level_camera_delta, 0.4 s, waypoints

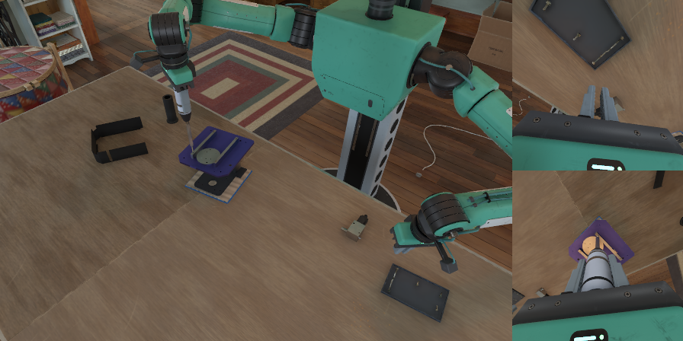R -209 558 826, 1 100 1, -48 0 88, 36. L 356 793 510, -10 97 23, -99 -8 -9, 10. Base. Camera 883, -1 70 71, 100 2 0

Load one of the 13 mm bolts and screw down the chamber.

R500499500500500500490 L540509477479553500500 B500500500
